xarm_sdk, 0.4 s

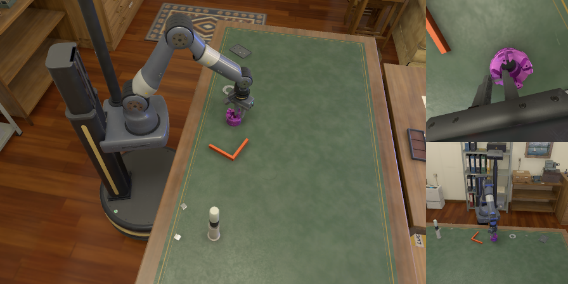R 511 -18 69, 0 0 -100, -72 69 0, 22. Base. Camera 256 -999 1205, 8 59 -80, 99 -13 0
arm.set_servo_cartesian([510.7, -18.4, 68.5, -180.0, -0.1, -133.9])
arm.set_gripper_position(170)
base.move(0.0, 0.0, 0.0)

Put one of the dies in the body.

arm.set_servo_cartesian([510.6, -18.4, 60.0, -180.0, -0.2, -133.9])
arm.set_gripper_position(0)
